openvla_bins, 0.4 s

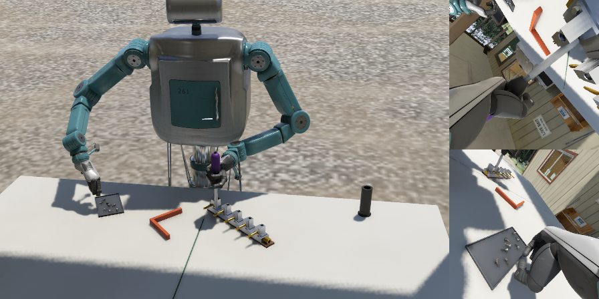R -496 175 2049, 5 92 40, 55 31 -78, 2, tips 17 34 106, 18 59 108, 6 44 74. L -13 120 1861, 21 49 -84, 97 -3 23, 0, tips 35 -64 103, 20 -37 68, 5 -38 67. Base. Camera 1841, -2 -90 -43

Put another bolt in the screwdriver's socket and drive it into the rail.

126 128 128 128 127 128 7 128 128 128 128 128 128 128 128 128 128 128 129 128 128 128 0 128 128 128 128 128 128 128 129 127 128 128 128
